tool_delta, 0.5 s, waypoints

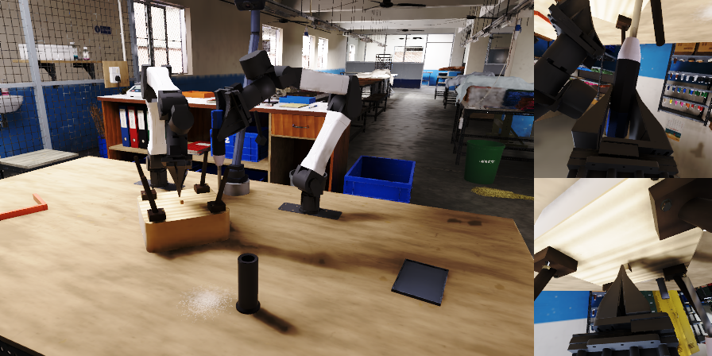R -241 357 980, 8 88 -47, 99 0 15, 0. L -122 186 935, -75 44 -50, 54 -2 -84, 34. Camera 1220, 0 30 95, 100 -2 0

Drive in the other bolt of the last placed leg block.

R500500500500500500500 L501500500500500500490
